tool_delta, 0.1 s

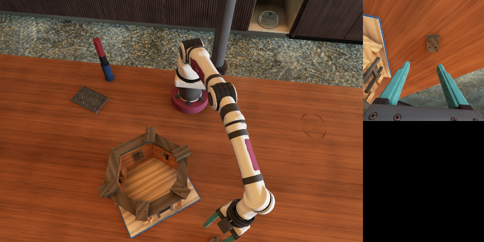R 102 829 114, -35 92 -19, 56 4 -83, 58. Camera 936, 0 85 53, 100 0 0

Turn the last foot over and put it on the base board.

R524517524492505491500
